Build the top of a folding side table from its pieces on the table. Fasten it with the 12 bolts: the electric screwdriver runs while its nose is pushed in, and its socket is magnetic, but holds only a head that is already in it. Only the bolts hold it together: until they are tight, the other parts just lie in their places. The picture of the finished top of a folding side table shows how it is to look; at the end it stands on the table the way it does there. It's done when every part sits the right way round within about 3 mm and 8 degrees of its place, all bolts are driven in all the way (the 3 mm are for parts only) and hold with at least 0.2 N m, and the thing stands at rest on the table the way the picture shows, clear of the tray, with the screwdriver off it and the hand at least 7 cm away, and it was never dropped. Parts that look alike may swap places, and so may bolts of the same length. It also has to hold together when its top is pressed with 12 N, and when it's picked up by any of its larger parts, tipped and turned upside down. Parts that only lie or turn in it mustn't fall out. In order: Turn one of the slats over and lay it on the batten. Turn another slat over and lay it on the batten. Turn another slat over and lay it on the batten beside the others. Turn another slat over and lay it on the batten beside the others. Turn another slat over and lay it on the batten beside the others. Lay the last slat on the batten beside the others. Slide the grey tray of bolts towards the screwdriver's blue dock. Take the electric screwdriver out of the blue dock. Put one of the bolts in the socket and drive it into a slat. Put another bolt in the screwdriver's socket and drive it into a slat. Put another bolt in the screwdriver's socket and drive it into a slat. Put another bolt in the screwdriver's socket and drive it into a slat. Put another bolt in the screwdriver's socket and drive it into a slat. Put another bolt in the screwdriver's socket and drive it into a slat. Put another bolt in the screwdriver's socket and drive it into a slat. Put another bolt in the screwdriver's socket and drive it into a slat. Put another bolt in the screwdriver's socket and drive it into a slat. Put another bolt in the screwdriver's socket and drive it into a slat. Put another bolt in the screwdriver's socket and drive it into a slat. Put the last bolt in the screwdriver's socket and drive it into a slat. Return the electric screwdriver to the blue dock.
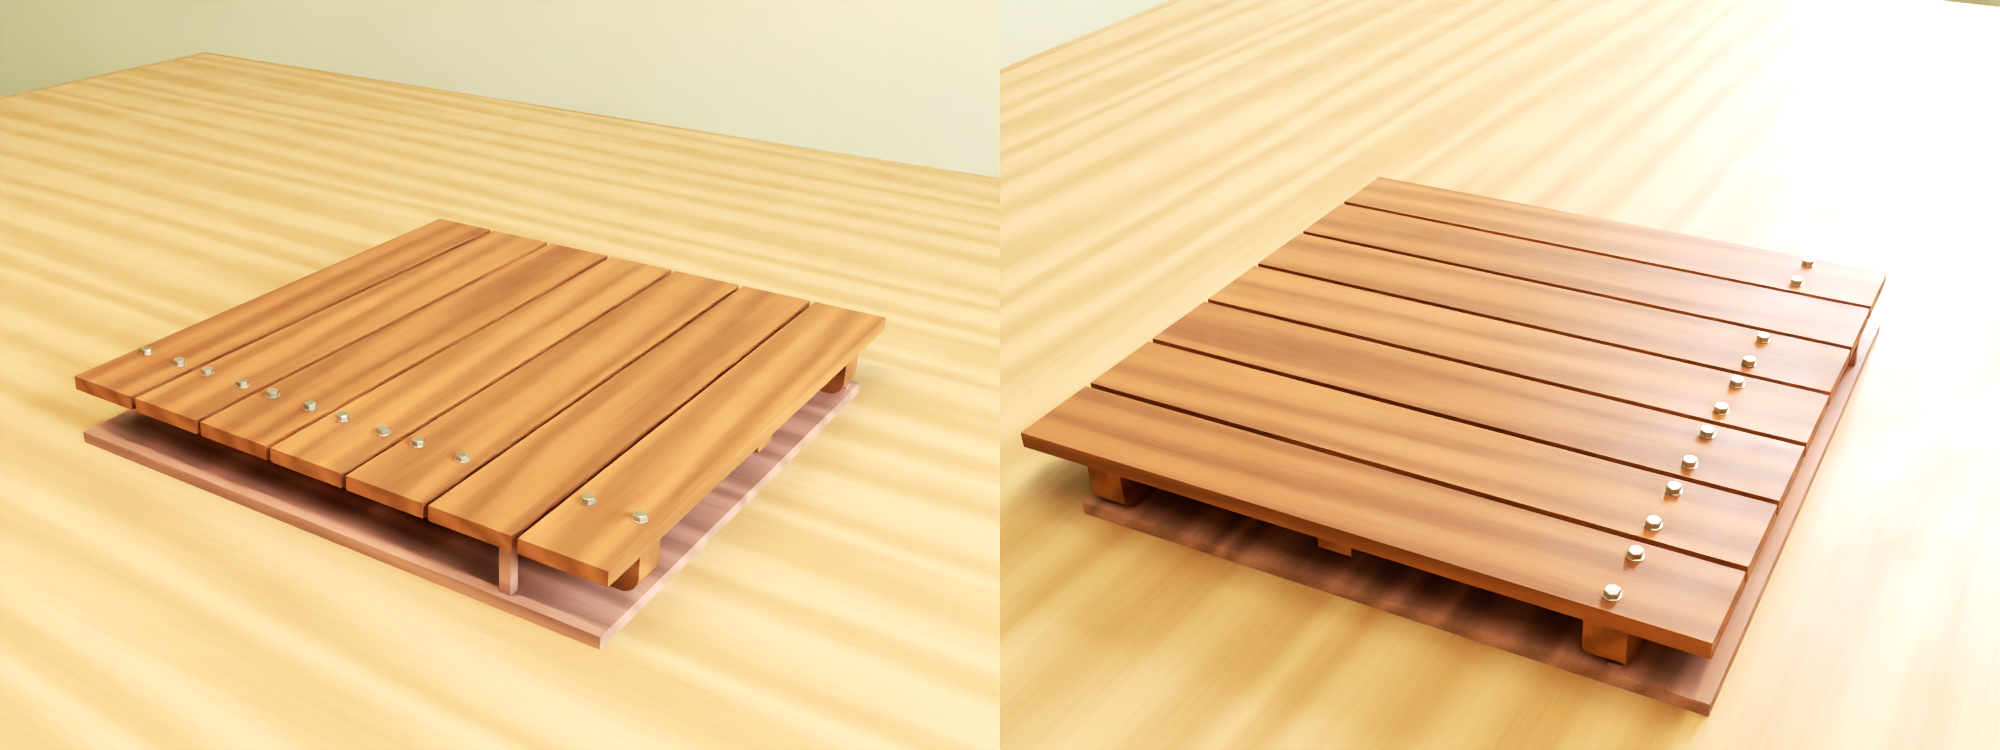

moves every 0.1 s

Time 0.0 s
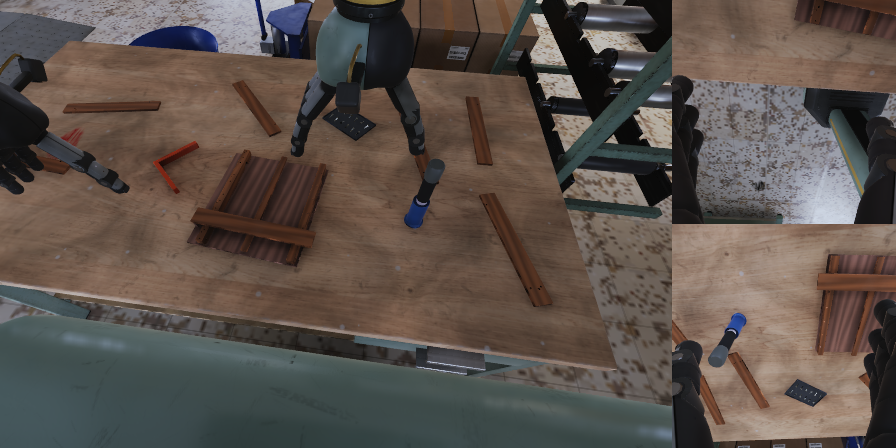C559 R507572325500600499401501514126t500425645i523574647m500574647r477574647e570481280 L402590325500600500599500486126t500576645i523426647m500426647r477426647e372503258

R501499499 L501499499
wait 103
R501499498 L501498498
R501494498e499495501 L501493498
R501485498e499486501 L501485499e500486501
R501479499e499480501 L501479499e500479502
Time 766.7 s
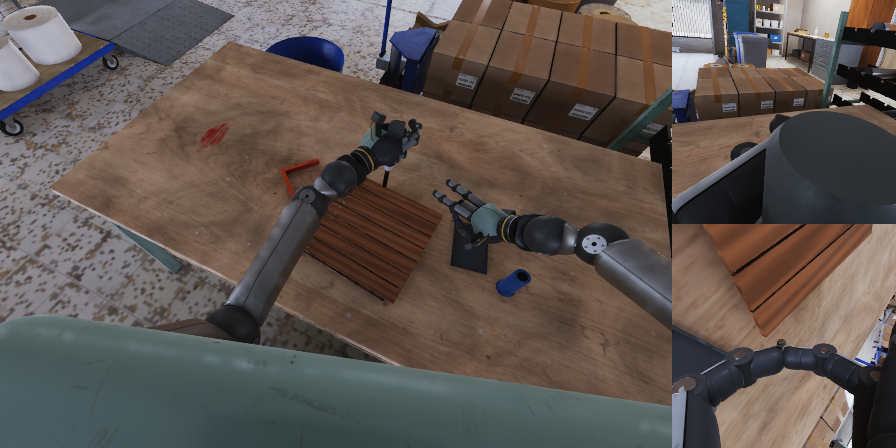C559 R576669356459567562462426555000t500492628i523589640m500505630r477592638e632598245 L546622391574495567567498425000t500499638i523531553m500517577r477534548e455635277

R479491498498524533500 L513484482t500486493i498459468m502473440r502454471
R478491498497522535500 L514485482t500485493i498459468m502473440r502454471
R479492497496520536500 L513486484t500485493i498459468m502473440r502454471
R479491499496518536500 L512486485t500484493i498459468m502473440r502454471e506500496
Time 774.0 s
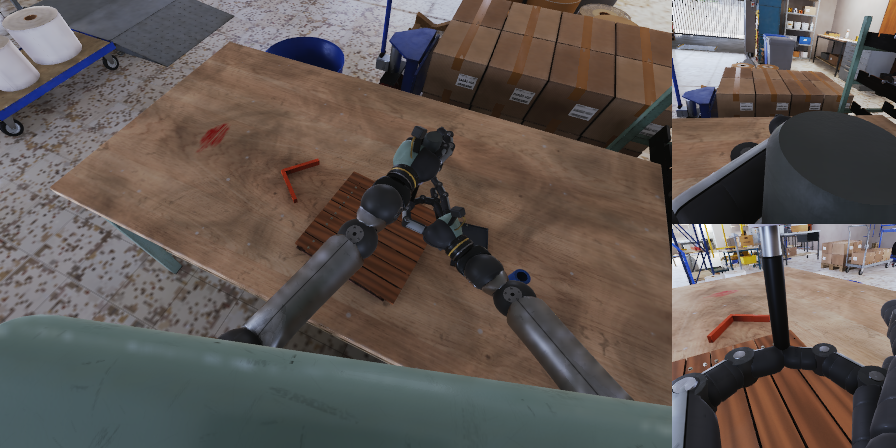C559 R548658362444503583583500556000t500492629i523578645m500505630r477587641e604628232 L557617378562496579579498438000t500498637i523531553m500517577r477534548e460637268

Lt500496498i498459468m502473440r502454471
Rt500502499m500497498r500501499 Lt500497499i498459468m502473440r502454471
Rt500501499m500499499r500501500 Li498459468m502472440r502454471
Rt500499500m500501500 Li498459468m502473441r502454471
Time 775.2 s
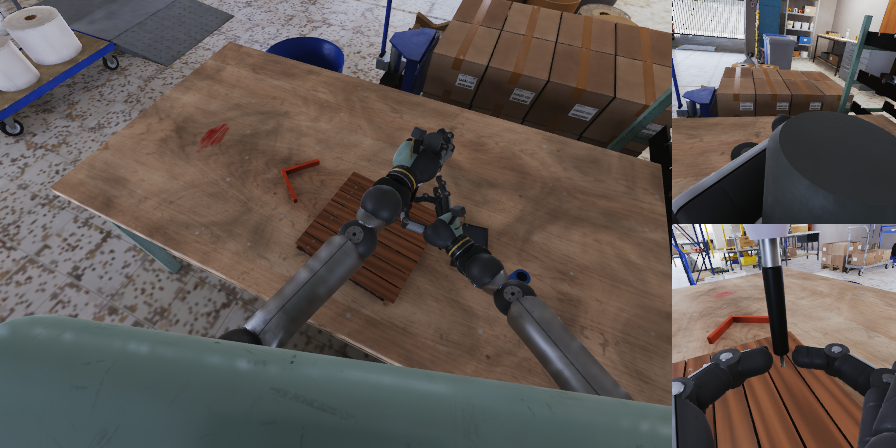C559 R548657363444503583583500556014t500482629i523591638m500514630r477594637e604628232 L557617378562496579579498438000t500500638i523531553m500517577r477534548e460637268

Rt500501500i500510492 Lt500486494i498459468m502474441r502454471
R499500498t500503500i500507494r500506495 L499497499t500485493i498459468m502472443r502454471
R502500494r500504497 L499493499t500485493i498459468m502473443r502454471
R505499490500500499500r500504497 L497490501t500484492i498459468m502474441r502454471
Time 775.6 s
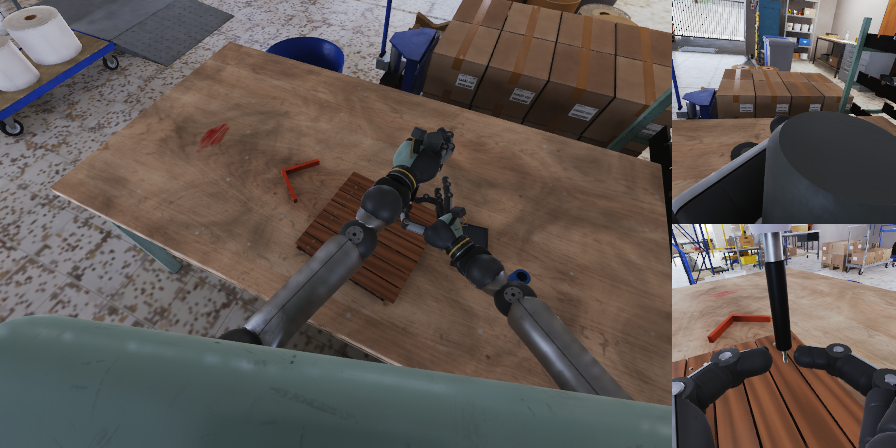C559 R548658362444503583583500556014t500483629i523601630m500515631r477596635e605628231 L557616378562495579579498438000t500499638i523531553m500517577r477534548e460637268

R511499482501500496500i500502499r500504497e514490488 L492493508500501500500t500483492i498459468m502472443r502454471
R517500479503500490500m500499500r500506495 L487500515499502500500i498459468m502472443r502454471
R517502486506498477500m500500501r500504496 L481510524499504501500t500493497i498459468m502473443r502454471
R515503496508496465500m500499500r500503497 L476517531500505501500t500496498i498459468m502473443r502454471
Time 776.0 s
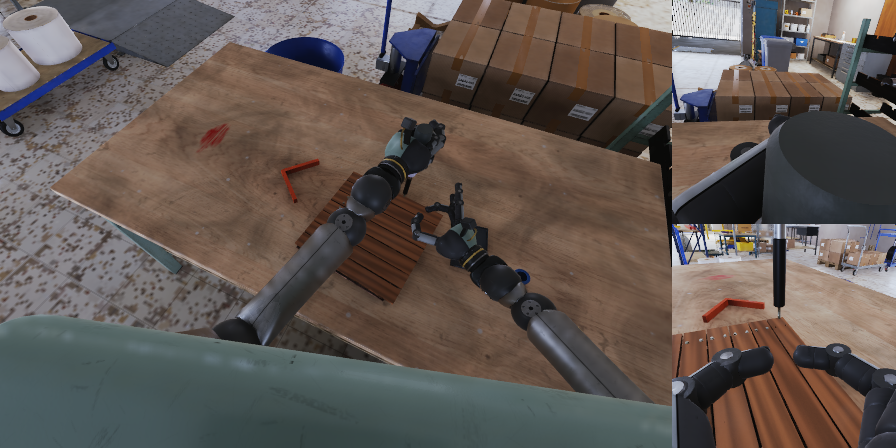C559 R554658355445509583581482556013t500483629i523603629m500514631r477601631e613622226 L553617385564495577577498436000t500498637i523531553m500517577r477534548e456636274

R513504502509494460500t500501500m500500499r500502498 L473521534500505500500t500497499i498459468m502473443r502454471
R512505504510492460500t500500501m500499499 L472520534499505500500t500496499i498459468m502473443r502454471
R513504503510489460500t500501500r500503498 L473520533499505500500i498459468m502472443r502454471
R513504503509487460500r500504497 L474519533499505501500t500493497i498459468m502470442r502454471
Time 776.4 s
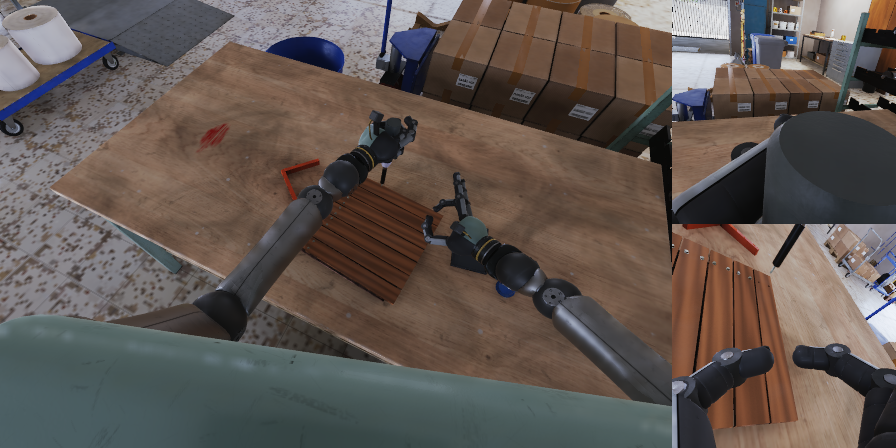C559 R561661356447531579548434557012t500484629i523603629m500514630r477600631e623612231 L542626400569495572572497431000t500502639i523531553m500517577r477534548e449633284

R513504503508485460500r500502498 L475519532499505501500t500491497i498459468m502471442r502454471
R512504504508483461500 L477518530500504501500t500490496i498459468m502472440r502454471
R513505505507481462500t500502499i500499501m500497499r500499501 L481519523500503501500t500489496i498459468m502473441r502454471
R513505504506480463500t500503498i500496504m500496498r500497502 L486518516499502500500t500488495i498459468m502472443r502454471
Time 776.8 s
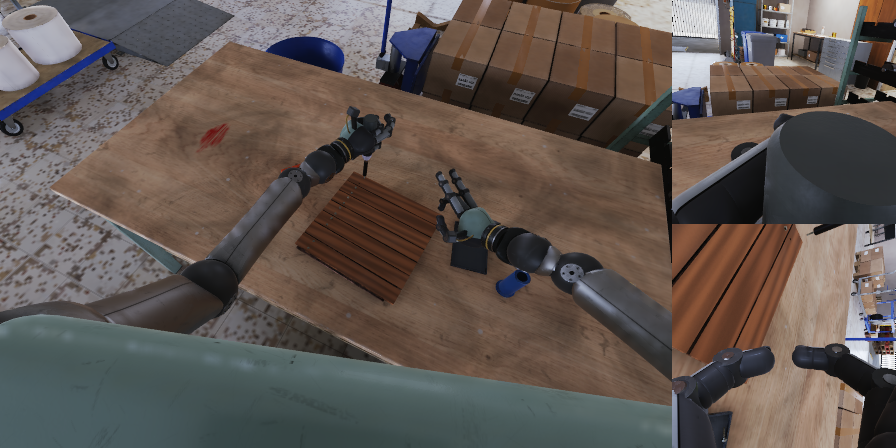C559 R566664358453551572488416552011t500484629i523603629m500513630r477601631e629604239 L533635412574495567567498426000t500502639i523531553m500517577r477534548e445627295

R513504503506478464500t500504498i500493506m500495498r500495504 L491518508t500487495i498459468m502472441r502454471
R512504503505476466500t500500501i500501499m500501501r500503498 L497515501499501501500t500487494i498459468m502471443r502454471
R512504504504474467500 L499510498t500486494i498459468m502471442r502454471
R512504504503472468500m500502502 L499505499t500486493i498459468m502472440r502454471
